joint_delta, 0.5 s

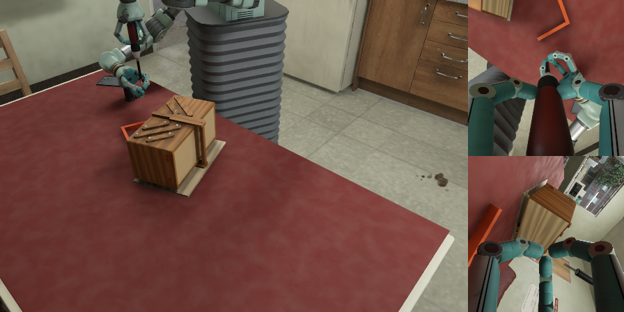R joints 48 0 -52 48 -91 92 58, 466 164 126, -39 90 -19, -8 18 98, 9, tips 0 -13 133, 11 6 132, -11 6 132. L joints 105 36 -94 108 -114 111 43, 464 159 314, 0 2 -100, 99 13 0, 25, tips 0 23 132, 18 -9 132, -17 -8 132. Torso joints 401. Base. Camera 634 1547 835, -29 -74 -61, -93 37 -1

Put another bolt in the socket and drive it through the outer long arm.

R546555468553473530475501t500500500i500500500m500500500 L548580484528505529437485t500485490i481514482m514509490 B500500500
